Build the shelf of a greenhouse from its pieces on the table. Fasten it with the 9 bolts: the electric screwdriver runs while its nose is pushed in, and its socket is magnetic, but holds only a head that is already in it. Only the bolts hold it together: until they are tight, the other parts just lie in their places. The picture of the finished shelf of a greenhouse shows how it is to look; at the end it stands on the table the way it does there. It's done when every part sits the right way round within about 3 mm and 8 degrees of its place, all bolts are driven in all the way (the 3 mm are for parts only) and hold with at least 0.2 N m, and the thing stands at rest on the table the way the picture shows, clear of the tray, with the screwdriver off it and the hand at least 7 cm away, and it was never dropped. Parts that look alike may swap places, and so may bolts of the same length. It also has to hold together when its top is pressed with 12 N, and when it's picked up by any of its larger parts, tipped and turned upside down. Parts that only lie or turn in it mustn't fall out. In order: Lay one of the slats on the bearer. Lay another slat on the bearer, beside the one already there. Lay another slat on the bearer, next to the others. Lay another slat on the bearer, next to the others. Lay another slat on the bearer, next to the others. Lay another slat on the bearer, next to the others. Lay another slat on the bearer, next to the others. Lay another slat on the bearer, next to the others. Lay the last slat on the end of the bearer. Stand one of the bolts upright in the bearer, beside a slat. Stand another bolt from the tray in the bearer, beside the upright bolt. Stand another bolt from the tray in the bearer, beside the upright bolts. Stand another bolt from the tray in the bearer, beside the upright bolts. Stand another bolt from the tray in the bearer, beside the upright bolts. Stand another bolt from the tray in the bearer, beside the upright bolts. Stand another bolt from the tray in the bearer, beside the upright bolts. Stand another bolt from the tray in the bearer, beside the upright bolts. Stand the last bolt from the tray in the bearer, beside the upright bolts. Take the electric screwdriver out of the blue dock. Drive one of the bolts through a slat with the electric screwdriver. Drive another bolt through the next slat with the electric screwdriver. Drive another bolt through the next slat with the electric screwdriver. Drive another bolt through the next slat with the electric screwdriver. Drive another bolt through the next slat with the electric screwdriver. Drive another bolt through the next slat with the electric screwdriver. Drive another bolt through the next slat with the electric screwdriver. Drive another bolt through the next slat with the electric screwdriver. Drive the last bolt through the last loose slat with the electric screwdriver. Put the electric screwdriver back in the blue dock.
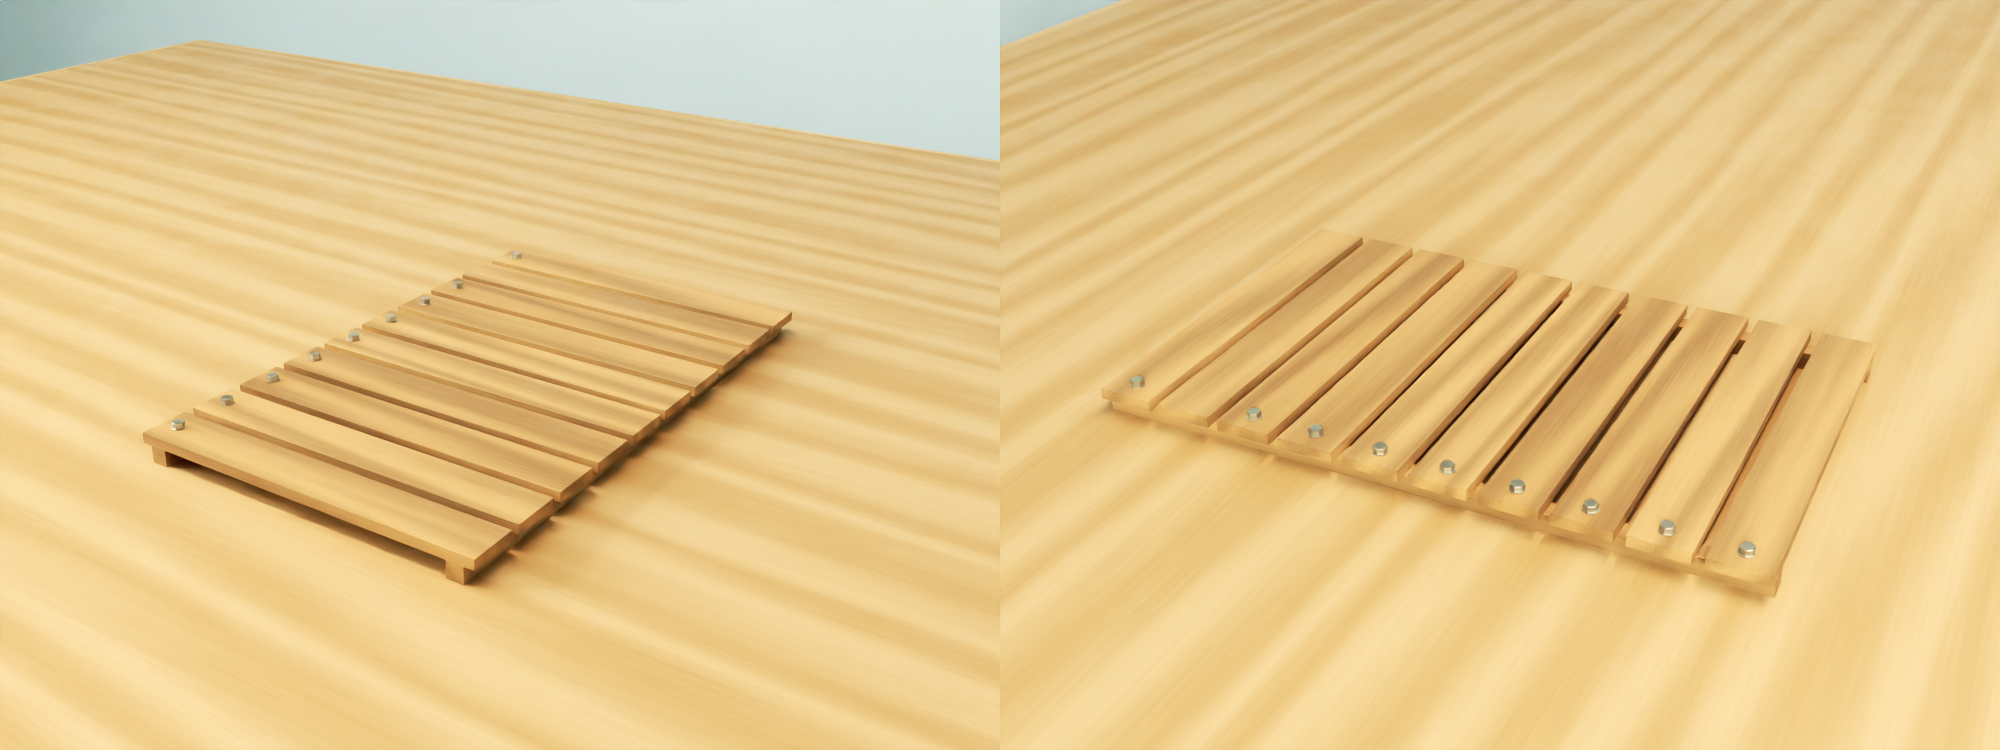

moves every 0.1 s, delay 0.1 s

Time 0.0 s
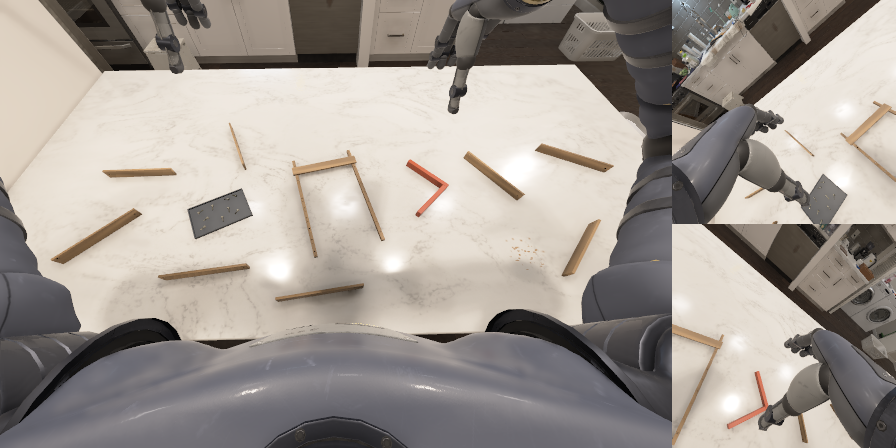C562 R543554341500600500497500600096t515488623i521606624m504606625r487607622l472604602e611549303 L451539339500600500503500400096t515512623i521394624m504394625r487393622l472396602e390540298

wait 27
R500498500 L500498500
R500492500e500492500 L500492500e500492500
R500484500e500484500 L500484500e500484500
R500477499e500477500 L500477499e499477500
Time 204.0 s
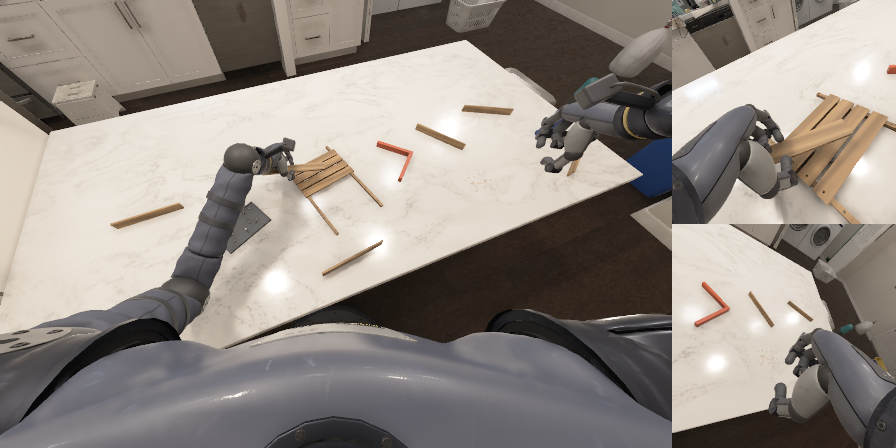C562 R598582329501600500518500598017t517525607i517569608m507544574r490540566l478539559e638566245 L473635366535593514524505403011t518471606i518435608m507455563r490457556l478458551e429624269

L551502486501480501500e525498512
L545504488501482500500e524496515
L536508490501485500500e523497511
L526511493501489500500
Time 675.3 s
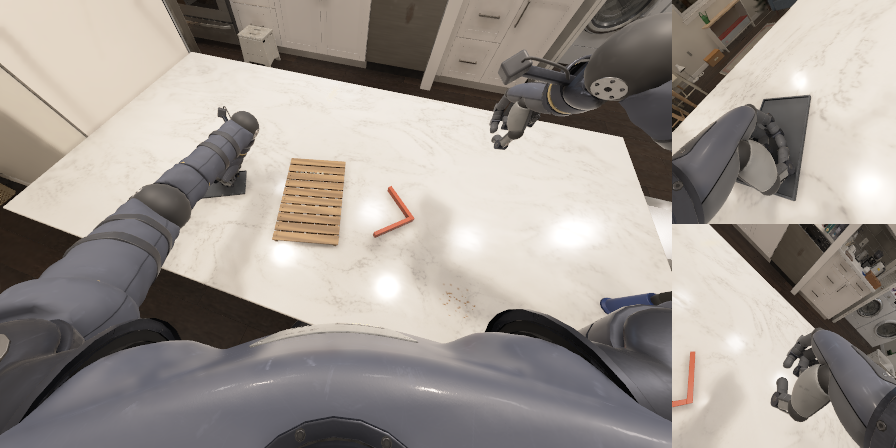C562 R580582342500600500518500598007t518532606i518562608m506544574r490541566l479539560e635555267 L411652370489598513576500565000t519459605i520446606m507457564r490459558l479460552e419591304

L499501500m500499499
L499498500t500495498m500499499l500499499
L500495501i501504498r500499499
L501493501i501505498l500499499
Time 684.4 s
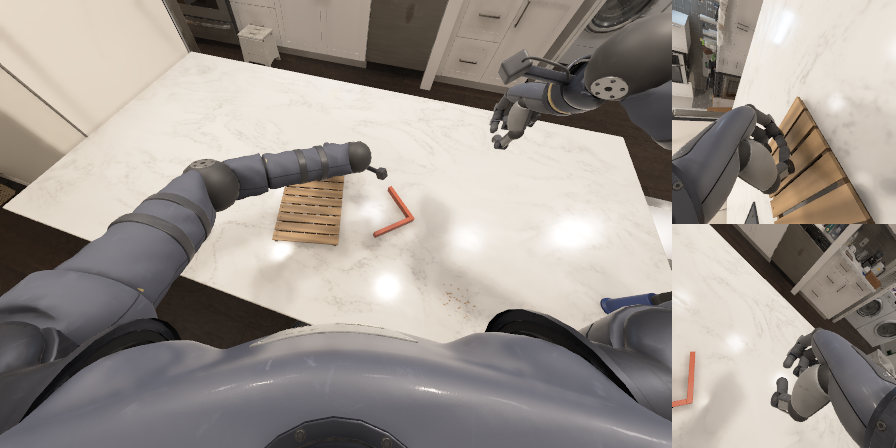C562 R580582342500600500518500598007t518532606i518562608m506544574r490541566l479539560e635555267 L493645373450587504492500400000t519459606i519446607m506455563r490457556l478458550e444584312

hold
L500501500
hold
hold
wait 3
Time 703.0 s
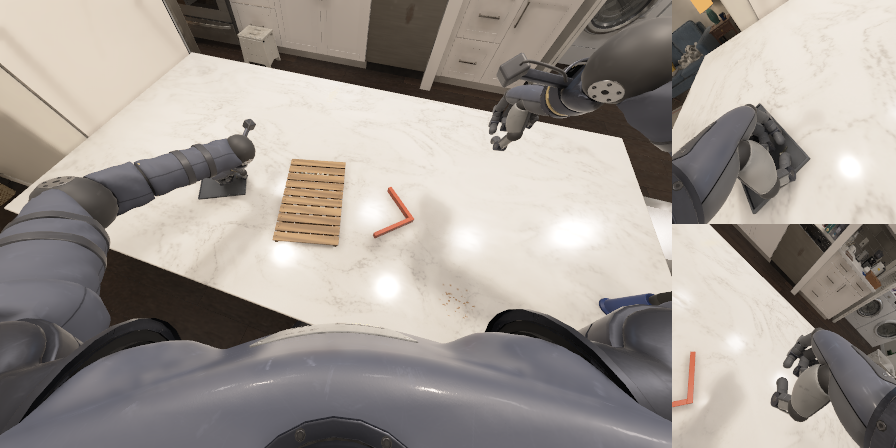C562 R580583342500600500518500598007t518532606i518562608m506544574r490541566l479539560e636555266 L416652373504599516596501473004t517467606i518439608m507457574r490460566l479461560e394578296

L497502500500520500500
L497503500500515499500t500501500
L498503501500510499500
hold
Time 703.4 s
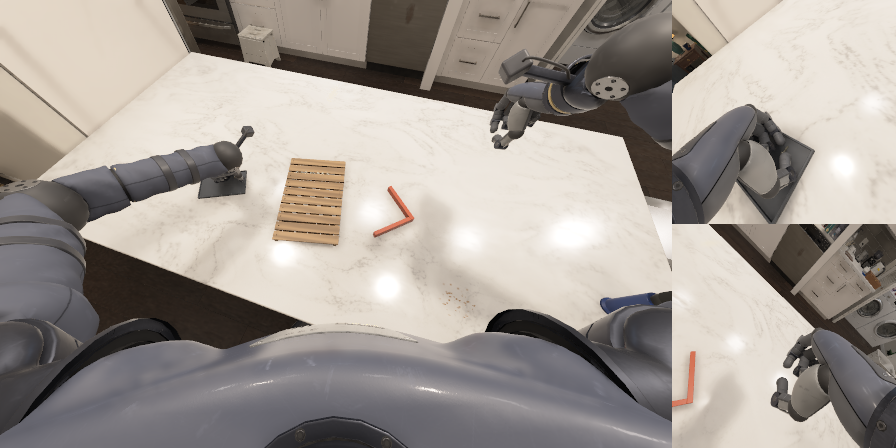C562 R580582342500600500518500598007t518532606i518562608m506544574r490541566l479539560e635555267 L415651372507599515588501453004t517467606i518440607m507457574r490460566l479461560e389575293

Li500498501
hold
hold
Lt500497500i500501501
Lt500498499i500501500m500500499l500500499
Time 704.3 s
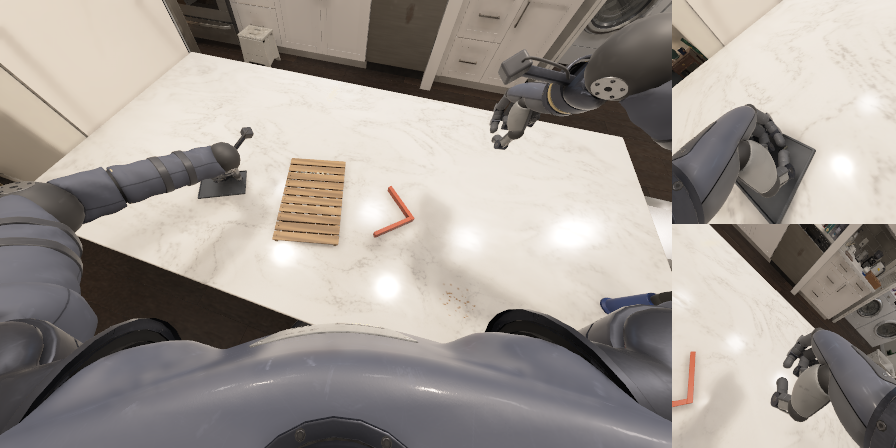C562 R580582342500600500518500598007t518532606i518562608m506544574r490541566l479539560e635555267 L414651372508599515587501451000t518462604i519444605m507457571r490460563l479461557e388575292

Lt500498500i500502500m500500497r500500497
L501503501m500500497r500500497l500500498
Lt500498500m500500497r500500497l500500498
Lt500499500i500500501m500500497l500499498
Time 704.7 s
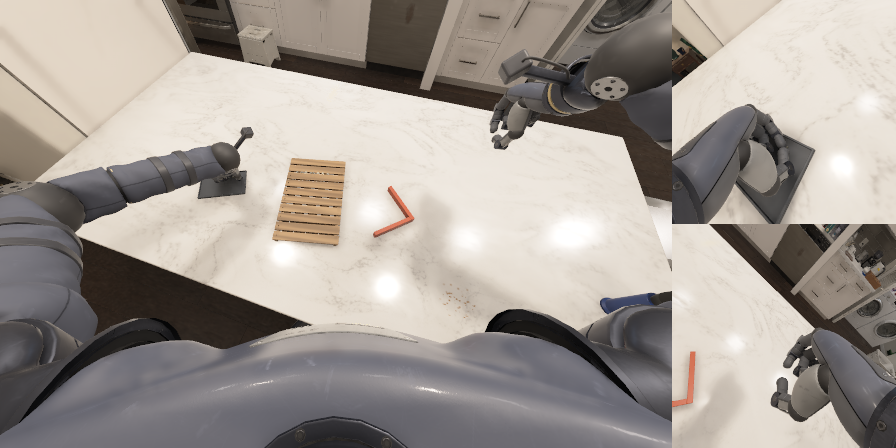C562 R580582342500600500518500598007t518532606i518562608m506544574r490541566l479539560e635555267 L415652372508599515587501451000t518461604i519446605m507457568r490460560l479461555e388575292

Lm500499498r500499499l500499499
Lm500499500r499498500l500499500
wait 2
Lm500500501r500500501
Lt500498500l500500501
hold
L501501501i500501501
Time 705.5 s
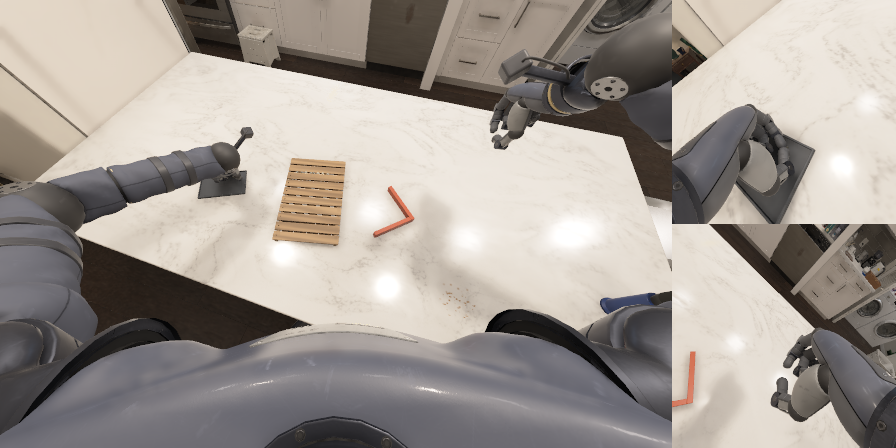C562 R580582342500600500518500598007t518532606i518562608m506544574r490541566l479539560e635555267 L415651372508599515587501451000t519460605i519446605m507456567r490459560l478460554e388575292

L501498500
L500495501
L500491501t500497499i501503500r500500499l500500499
L500488500i501504499m500500499r500499498l500499499
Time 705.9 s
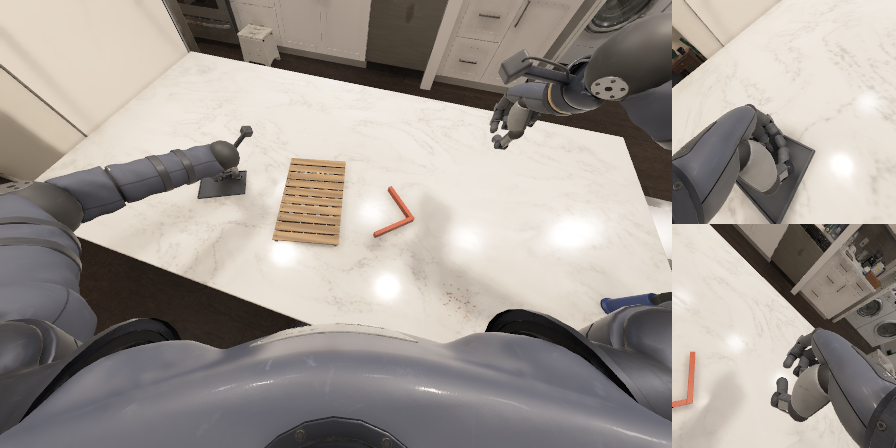C562 R580582342500600500518500598007t518532606i518562608m506544574r490541566l479539560e635555266 L415650372508599515587500451000t518460605i519446606m507456567r490459560l478460554e388575291

L500488500t500496498m500500498l500499498
L500493500t500495498i500505498m500500497r500499498
Lr500499498l500499498
Lm500499498
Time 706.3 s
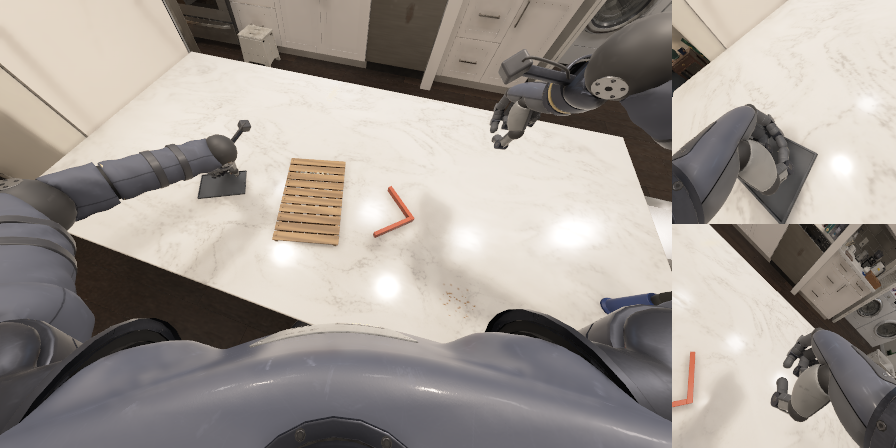C562 R580582342500600500518500598007t518532606i518562608m506544574r490541566l479539560e635555267 L415646372508599515587500451000t518460606i519447607m507456564r490458557l478459552e387573291

Li501505497
Lr500500499
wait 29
Li501505496
hold
hold
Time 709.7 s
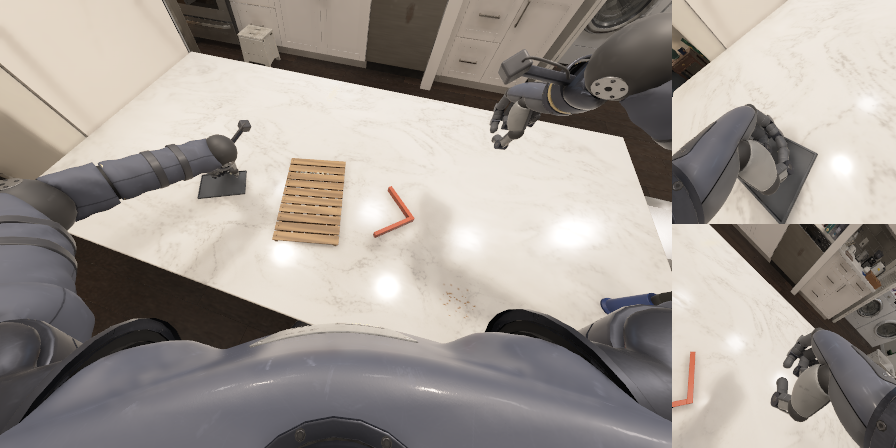C562 R580582342500600500518500598007t518532606i518562608m506544574r490541566l479539560e635555267 L415646372508599515587500451000t518460606i519447608m507455563r490457556l478458551e387573291

Lt501495498
hold
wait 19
L500499500
L500489500
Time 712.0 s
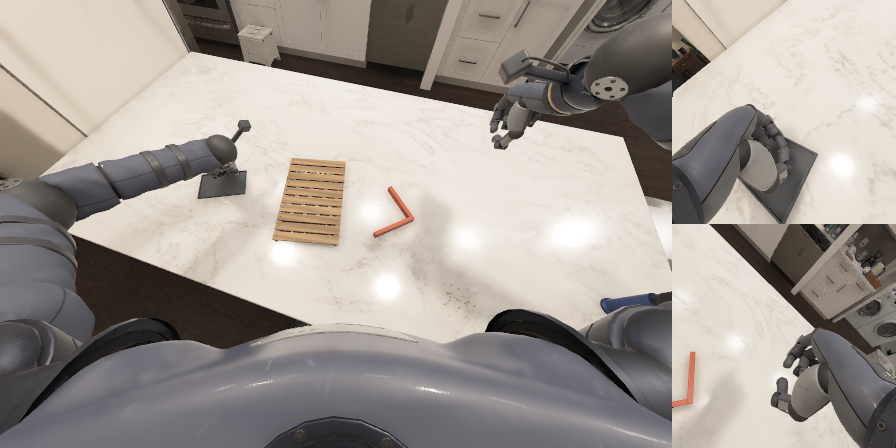C562 R580582342500600500518500598007t518532606i518562608m506544574r490541566l479539560e635555267 L415646372508599515587500451000t518459606i519447607m507455563r490457556l478458551e387573291

L500477500
L500471500e494485499
L500472500
L499481501
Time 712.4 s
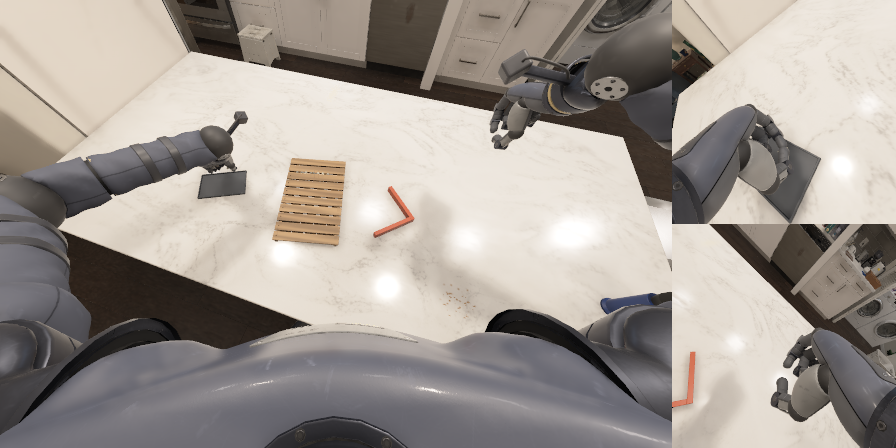C562 R580582342500600500518500598007t518532606i518562608m506544574r490541566l479539560e635555267 L415639372508599515587500451000t518459606i519447607m507455563r490457556l478458551e385570291

hold
hold
L500500500
hold
L502500500500501500500
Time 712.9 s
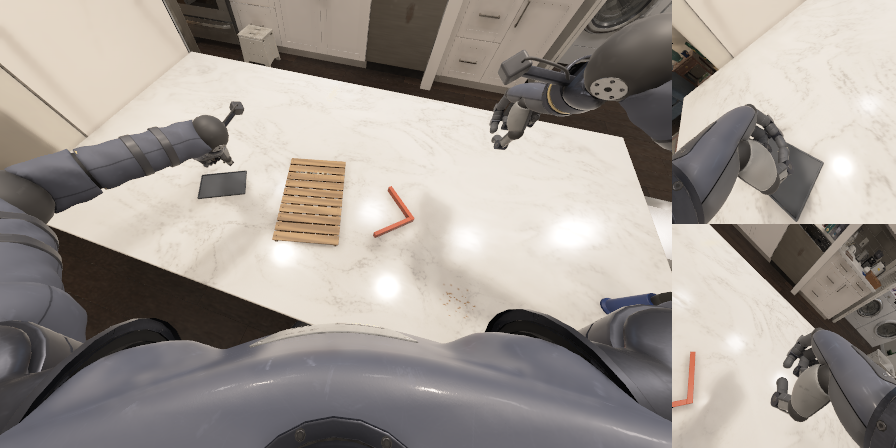C562 R580582342500600500518500598007t518532606i518562608m506544574r490541566l479539560e635555266 L415634372508599515587500451000t518459606i519447607m507455563r490457556l478458551e384568291

L507501502499503501500
L517503506497508502500
L528504510494513504500e517508514
L540505512492517506500i501506496
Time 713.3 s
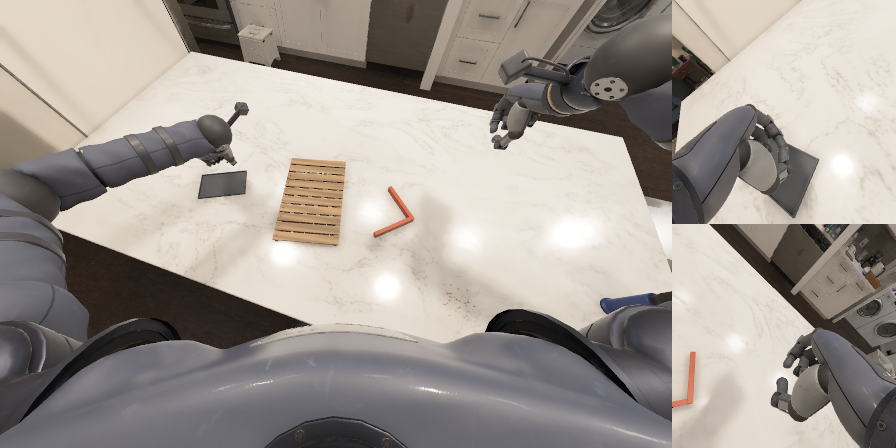C562 R580582342500600500518500598007t518532606i518562608m506544574r490541566l479539560e636555267 L418635374508599512585500447000t518459606i519447607m507455563r490457556l478458551e386568293

L549506512491521508500e532514522
L556505511491524510500e538517523
L562506508491526511500e544518523
L567505506492526513500e549517522
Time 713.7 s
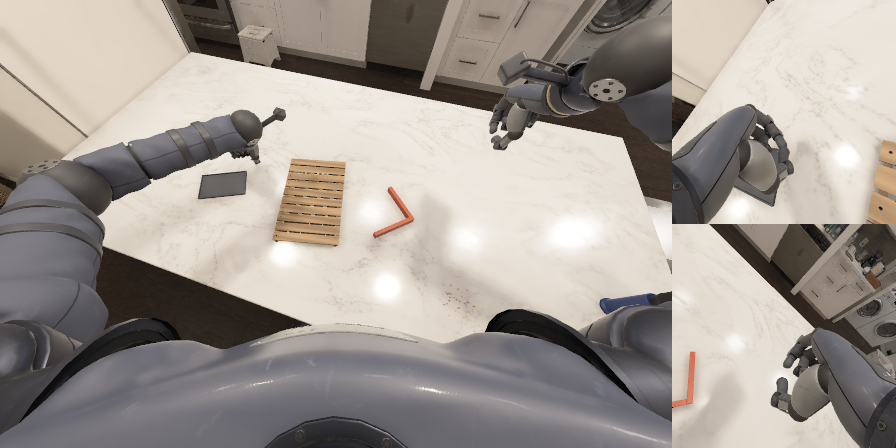C562 R580583342500600500518500598007t518532606i518562608m506544574r490541566l479539560e635555266 L441638378496600497561500421000t518459606i519447607m507455563r490457556l478458551e404576304

L569503502493526515500e553517519
L569502497494526516500e554517514
L567500493495525515500e553515509
L564499490497523514500e550514505
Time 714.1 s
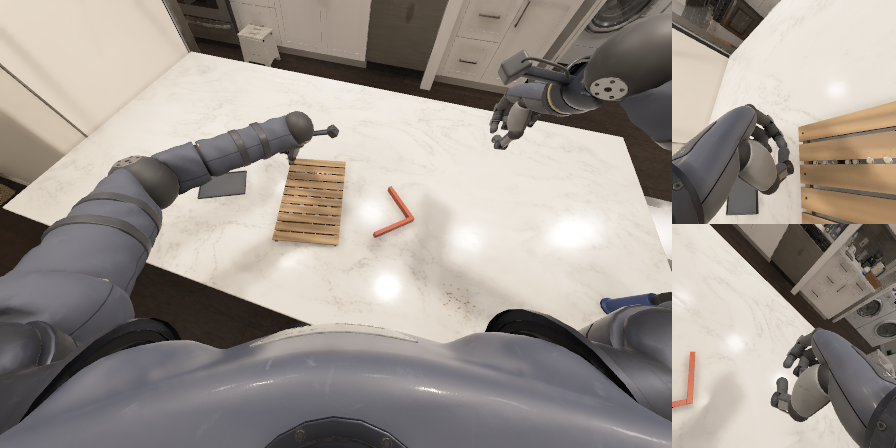C562 R580583342500600500518500598007t518532606i518562608m506544574r490541566l479539560e635555266 L465638379475597492531500405000t518459606i519447607m507455563r490457556l478458551e421581310

L558497489499521513500t501496498e545512502
L549497488500517511500e538511499
L539496489500513509500e530508497
L527497491500510506500
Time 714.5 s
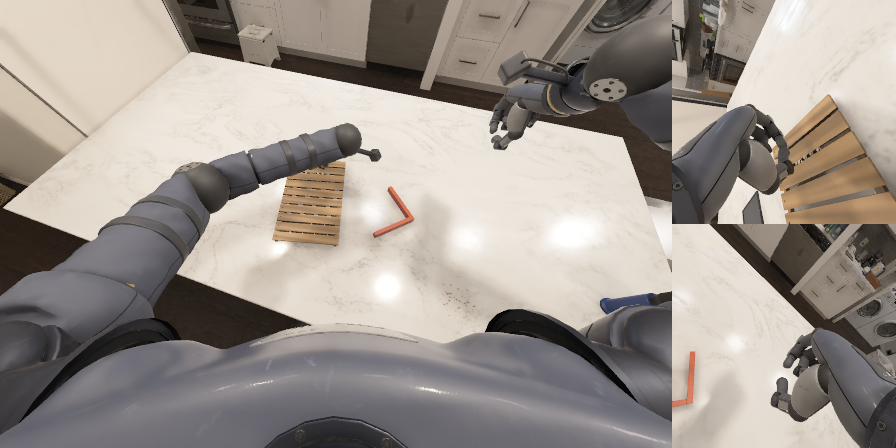C562 R580583342500600500518500598007t518532606i518562608m506544574r490541566l479539560e635555266 L491637375454589500499500400000t518459606i519447607m507455563r490457556l478458551e443587311

L515498495500506503500
hold
hold
L500500500
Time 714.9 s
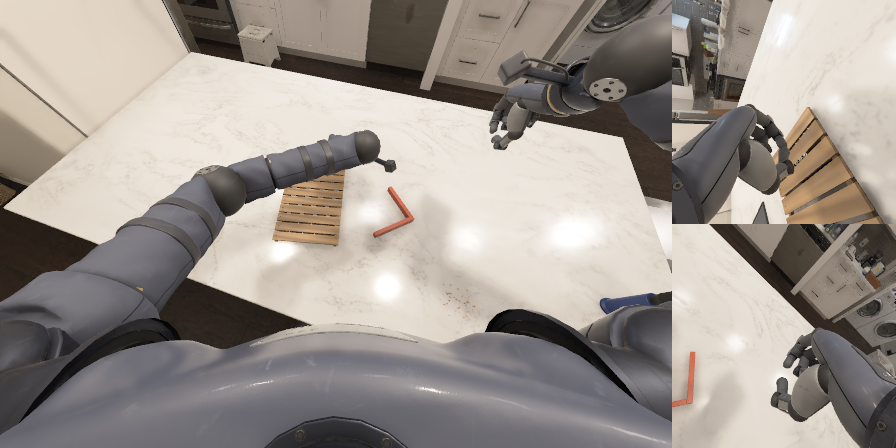C562 R580583342500600500518500598007t518532606i518562608m506544574r490541566l479539560e635555266 L497636373450587504492500400000t518459606i519447607m507455563r490457556l478458551e446587311

hold
hold
L500506500
L500513500500500501500
L500519499
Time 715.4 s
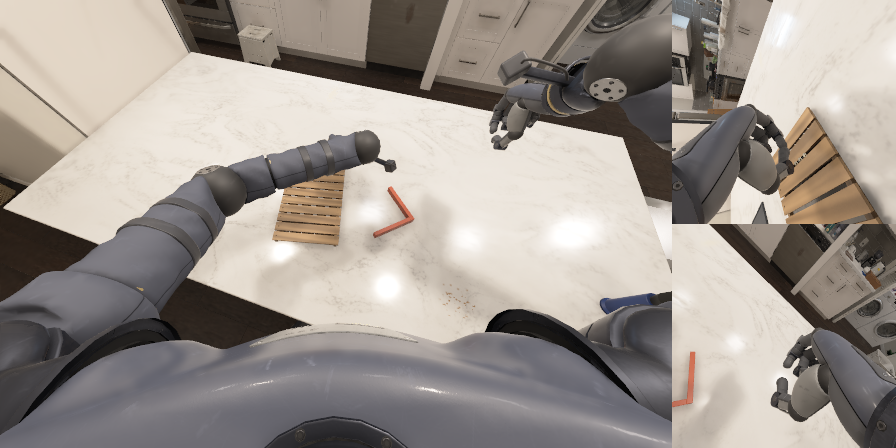C562 R580583342500600500518500598007t518532606i518562608m506544574r490541566l479539560e635555266 L497638373450587504492500400000t518459606i519447607m507455563r490457556l478458551e447588310

L500520499501500500500
L500517499
L499511500
L499505500
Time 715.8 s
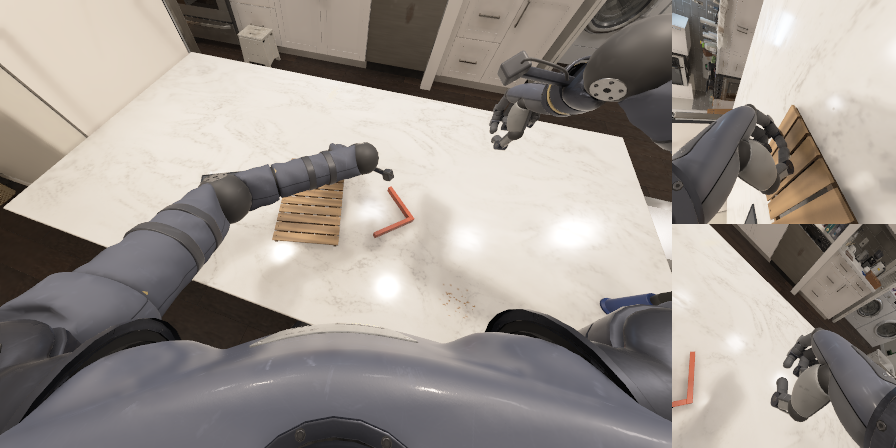C562 R580583342500600500518500598007t518532606i518562608m506544574r490541566l479539560e635555266 L497645373450586504492500400000t518459606i519447607m507455563r490457556l478458551e448591309

hold
hold
L500500500
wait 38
L500501500
L500503500
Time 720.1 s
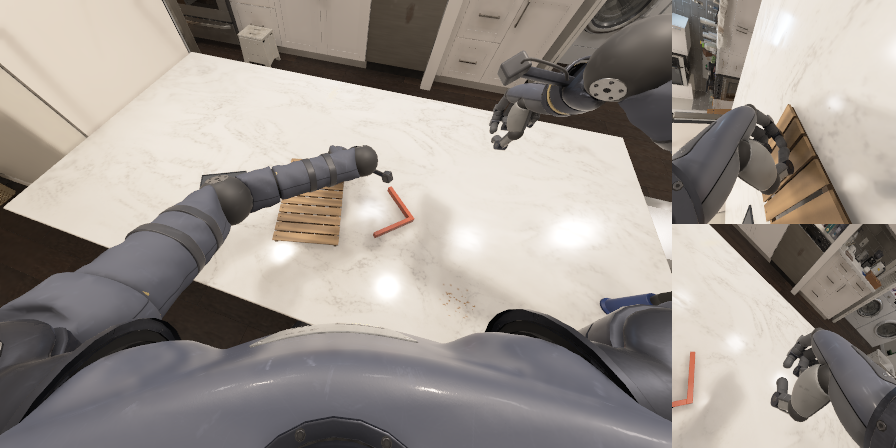C562 R580583342500600500518500598007t518532606i518562608m506544574r490541566l479539560e635555266 L497646373450586504492500400000t518459606i519447607m507455563r490457556l478458551e448591308

L500504500
L500504500
hold
L500501500
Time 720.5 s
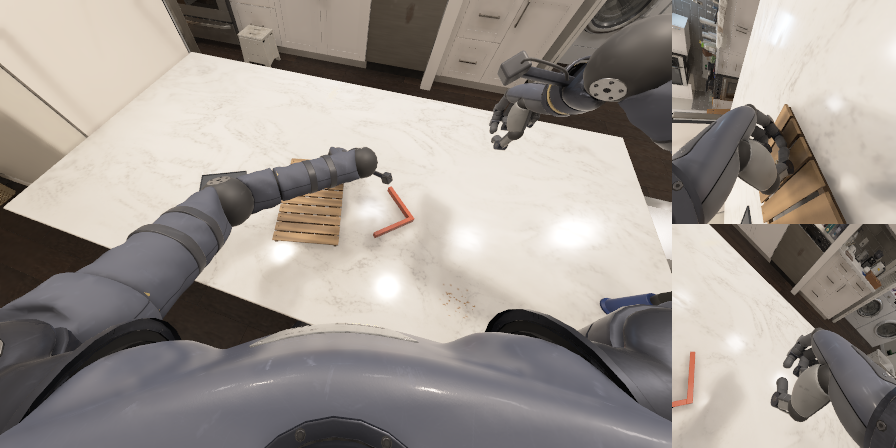C562 R580583342500600500518500598007t518532606i518562608m506544574r490541566l479539560e635555266 L497648373450586504492500400000t518459606i519447607m507455563r490457556l478458551e449592308

hold
hold
hold
hold
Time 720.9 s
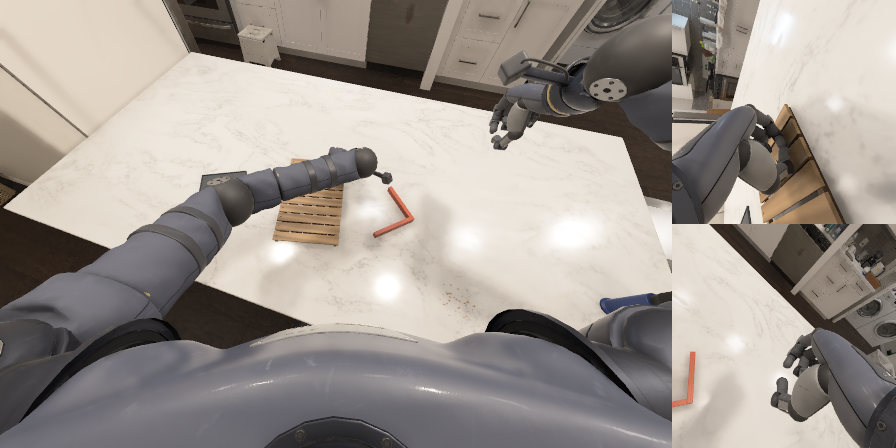C562 R580583342500600500518500598007t518532606i518562608m506544574r490541566l479539560e635555267 L497648373450587504492500400000t518459606i519447607m507455563r490457556l478458551e449592308

hold
hold
hold
Lt501498499i501503498
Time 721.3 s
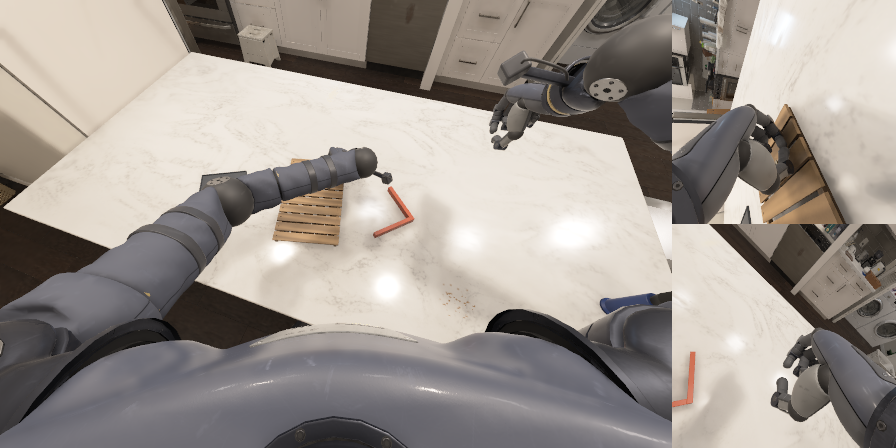C562 R580583342500600500518500598007t518532606i518562608m506544574r490541566l479539560e635555267 L497648373450587504492500400000t518459606i519447607m507455563r490457556l478458551e449592308

Lt500500501i500501500
Lt500502500i500498500
Lt500503500i500497500
hold
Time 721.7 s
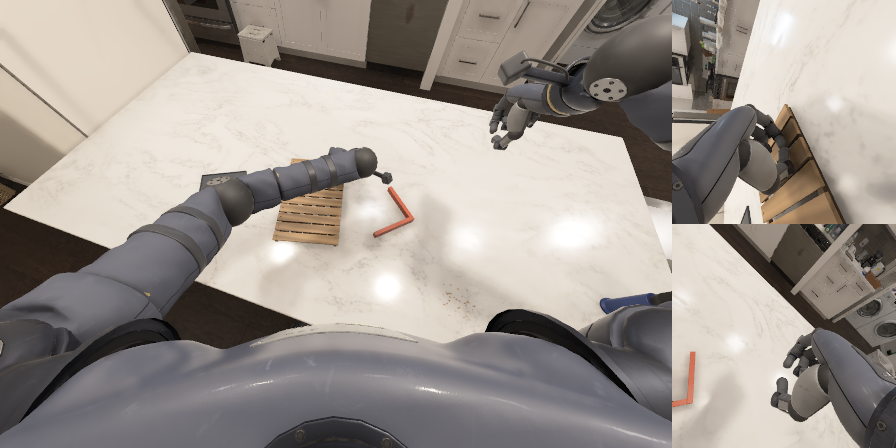C562 R580583342500600500518500598007t518532606i518562608m506544574r490541566l479539560e635555267 L497648373450587504492500400000t518460606i519446607m507455563r490457556l478458551e449592308

hold
Lt500507502i499493501m500501503r500501502l500501501
Lt499508502i498492501m500501506r500503503l501502505
Lt499508502i498492501r500502506l500501503
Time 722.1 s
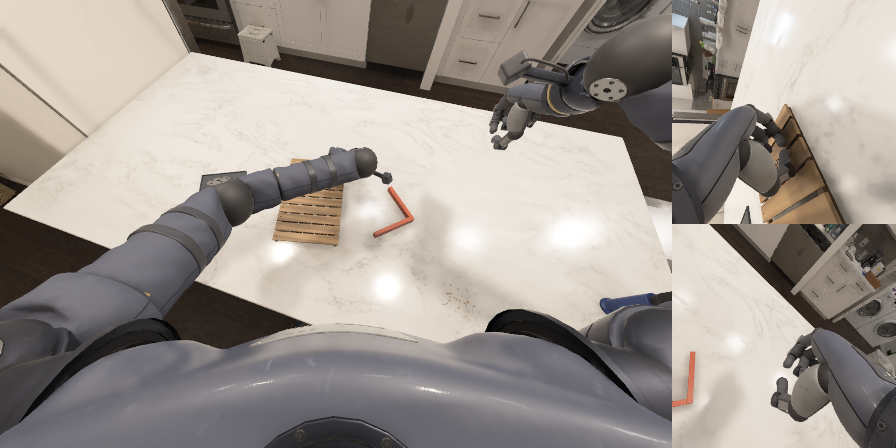C562 R580583342500600500518500598007t518532606i518562608m506544574r490541566l479539560e635555267 L497648373450587504492500400001t518464606i519441607m507455564r490458557l478459552e449592308

Lt499506500m499500506r500501504l501501505
L499499500500500499500t500506500i499496500m499500505l501501504
L498497500499500496500t500504500i499498500m500501505r500500502
L496494500499500492500t500499500i499500500m500500502r500500502l500501502
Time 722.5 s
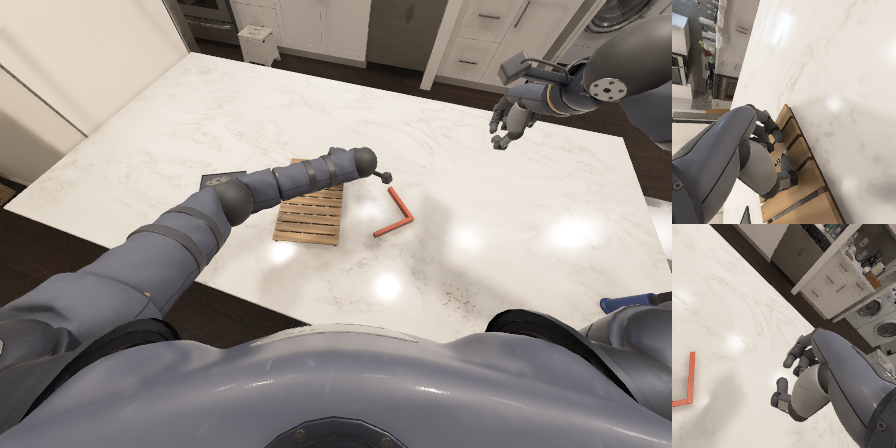C562 R580583342500600500518500598007t518532606i518562608m506544574r490541566l479539560e635555266 L497648373452588504492500400013t517473607i517434608m506456573r490460562l479461558e447592308

L495491500499500489500t500496500i500503500m500500501r500500502
L494490501499500487500m500500501r500500502l500500501
L493490501499500487500r500500502
L494493501499500490500r500500502
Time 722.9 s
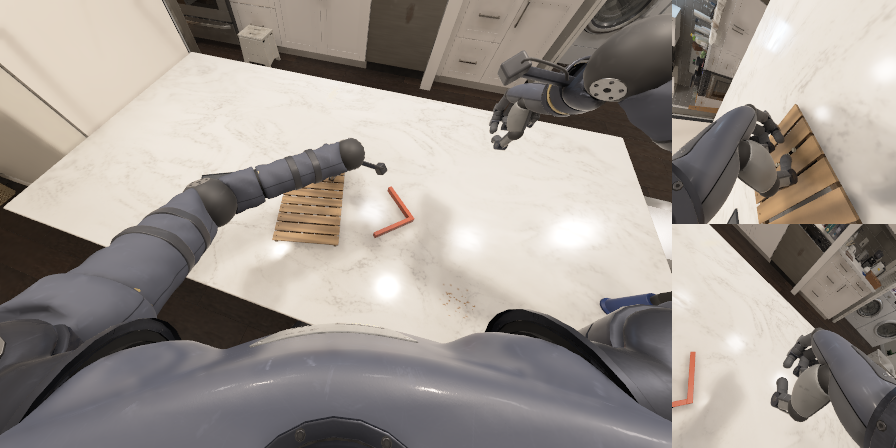C562 R580583342500600500518500598007t518532606i518562608m506544574r490541566l479539560e635555266 L495644373468595503492500400008t517469607i518436608m506457574r490460565l478461559e438593307

L497497500i500501500
hold
hold
hold
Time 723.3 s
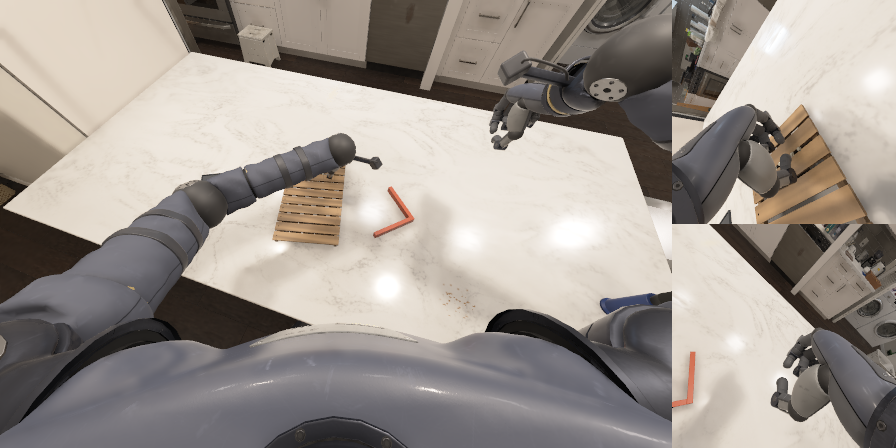C562 R580583342500600500518500598007t518532606i518562608m506544574r490541566l479539560e635555266 L495643373472596502492500400007t517469607i518437608m506457574r490460566l479461559e435593307

hold
hold
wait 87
L500498497
L500495493
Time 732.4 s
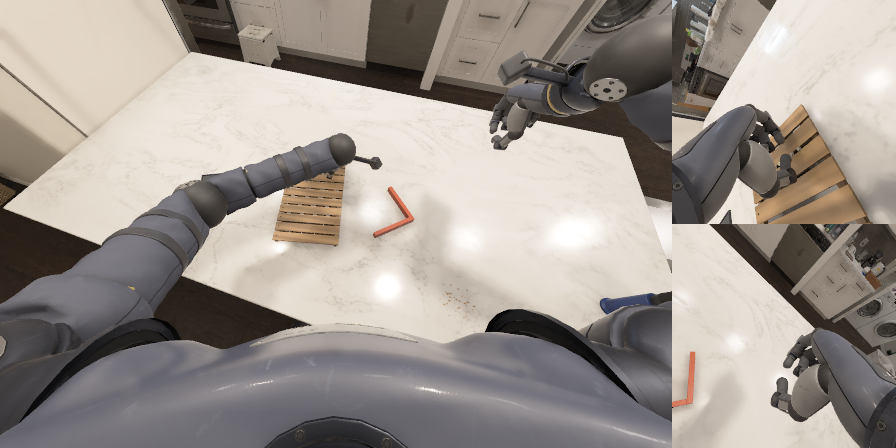C562 R580583342500600500518500598007t518532606i518562608m506544574r490541566l479539560e635555266 L495643373472596502492500400007t517469606i518437608m506457574r490460566l479461559e436593307

L500489484
L501482474
L501477469
L500476469
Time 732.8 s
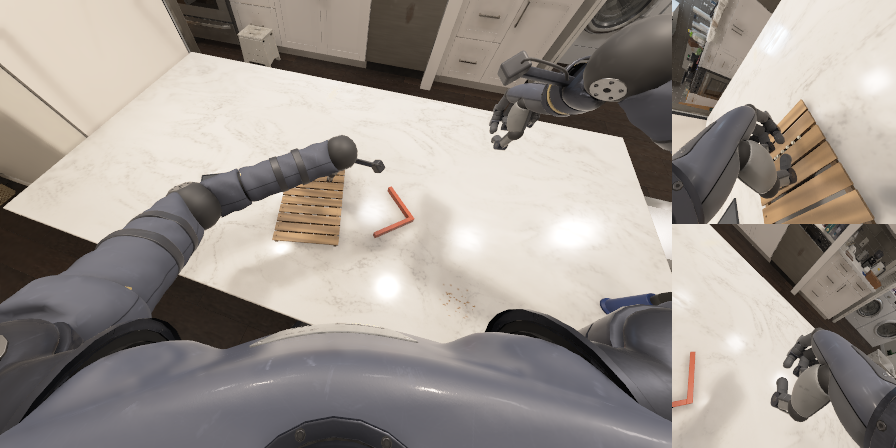C562 R580583342500600500518500598007t518532606i518562608m506544574r490541566l479539560e635555266 L495638365472596503492500400007t517469606i518437608m506457574r490460566l479461559e433593306

L500481475
L501489484e497497501
L501495492
hold
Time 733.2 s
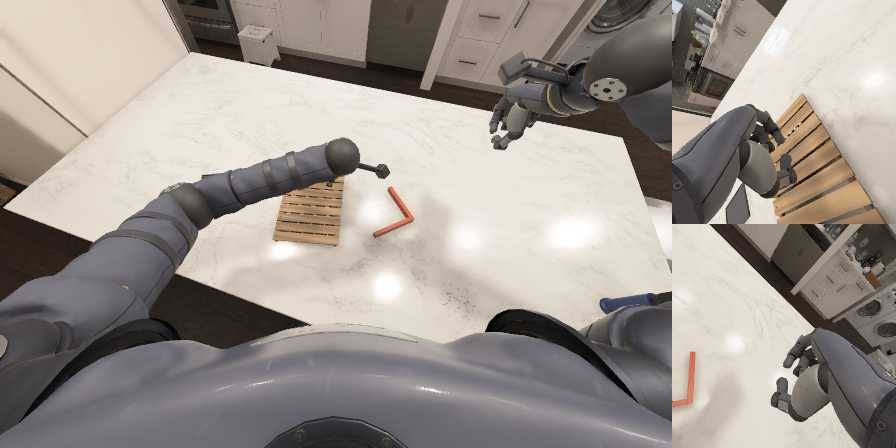C562 R580583342500600500518500598007t518532606i518562608m506544574r490541566l479539560e635555266 L495631356472596503492500400007t517469606i518437608m506457574r490460566l479461559e430593306

hold
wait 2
B500500499
R501500499 L502499500 B500500495
R504500497500501500500 L505499500500501500500 B500500490
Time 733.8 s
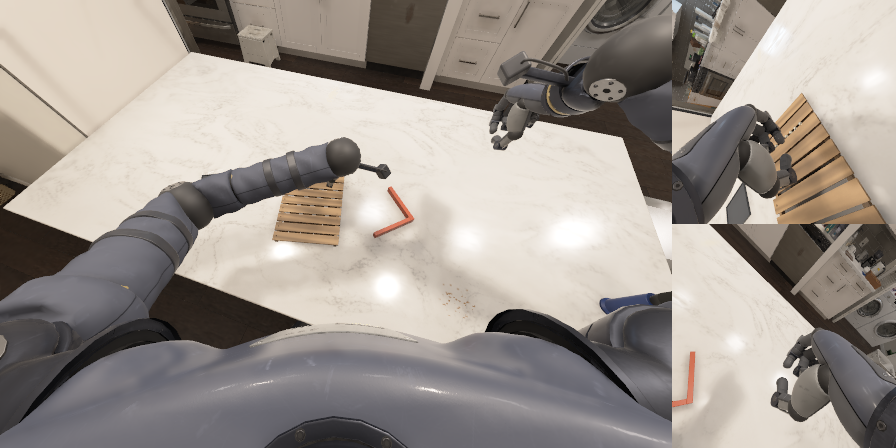C562 R580583342500600500518500598007t518532606i518562608m506544574r490541566l479539560e635555267 L496631356472596502492500400007t517469606i518437608m506457574r490460566l479461559e430593306

R509500494500502500500 L509500500500502500500 B500500483
R511500492500503500500 L512500499500502500500 B500500477
R511499492500503500500 L513499499500503500500 B500500471
R511499492500503500500 L513500500501503500500 B500500466
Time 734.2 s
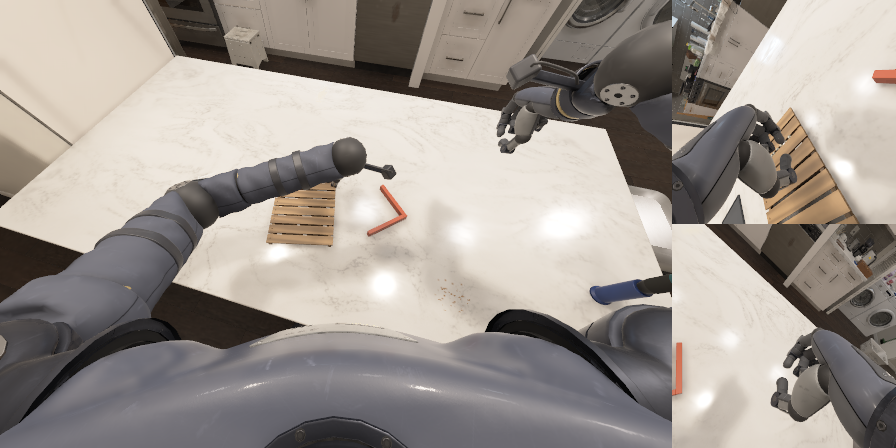C562 R583583339501600500521500598007t518532606i518562608m506544574r490541566l479539560e636554264 L500631356472596503489500401007t517469606i518437608m506457574r490460566l479461559e431593306

R510500492 L512500500501503500500 B500500461
R510500492500502500500 L512500499500502500500 B500500456
R510500492500503500500 L511499499500502500500 B500500451
R510500493 L511500499500502500500 B500500446
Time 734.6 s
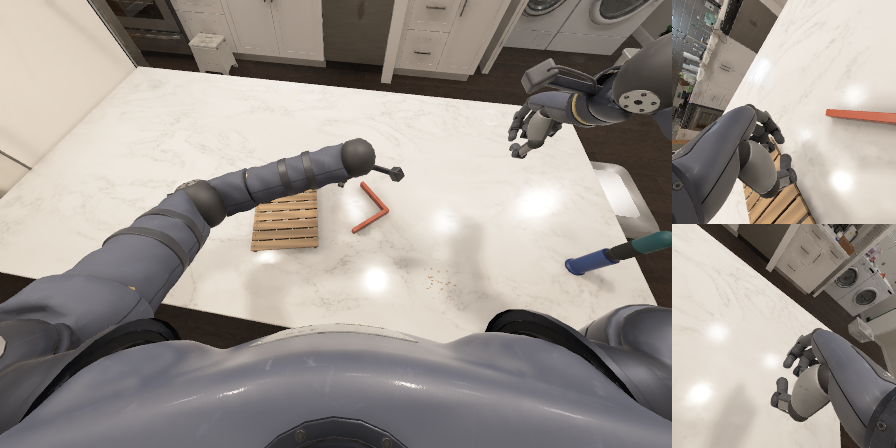C562 R588583336501600500525500597007t518532606i518562608m506544574r490541566l479539560e637552259 L505631356472596504486500401007t517469606i518437608m506457574r490460566l479461559e435593306

R509500493500502500500 L511500499500503500500 B500500442
R509499492500503500500 L510500499 B500500437
R508499493 L510499499500502500500 B500500433
R508500493500502500500 L510499499500502500500 B500500429
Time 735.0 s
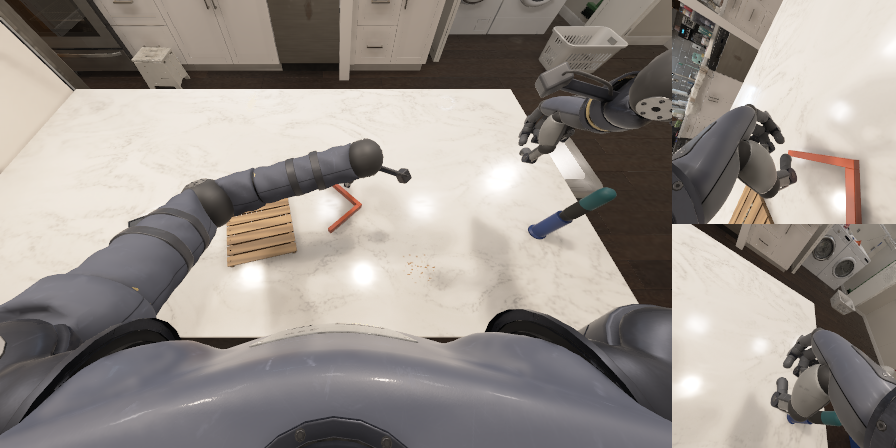C562 R592583333501600500528500596007t518532606i518562608m506544574r490541566l479539560e639550250 L510631355472596505482500402007t517469606i518437608m506457574r490460566l479461559e441592308

R507500493500502500500 L509500499500502500500 B500500426
R506500494 L508500499500502499500 B500500423
R505500495500501500500 L507500499 B500500420
R505500495500502500500 L506500499500501500500 B500500418
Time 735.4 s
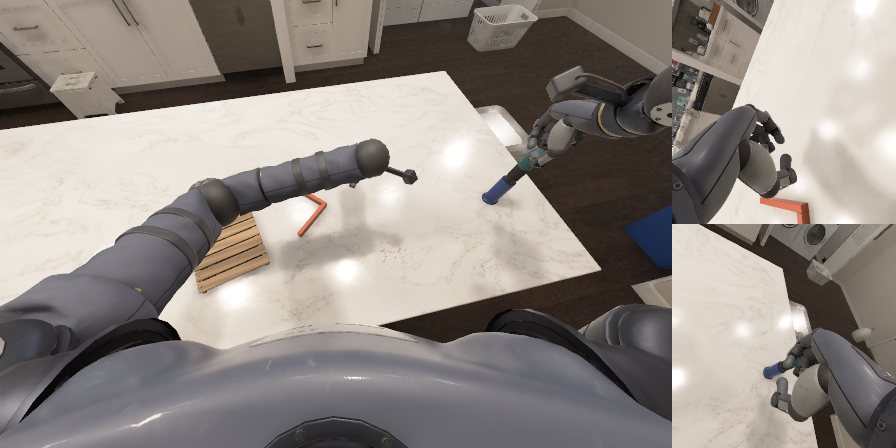C562 R595583331501600500530500595007t518532606i518562608m506544574r490541566l479539560e639548251 L513631355473596506479500402007t517469606i518437608m506457574r490460566l479461559e440592306

R505499495 L505500499500502500500 B500500416
R504499496500501500500 L504499499 B500500414
R503499497 L504499498501501500500 B500500413
R502500497 L504499499e502497502 B500500412
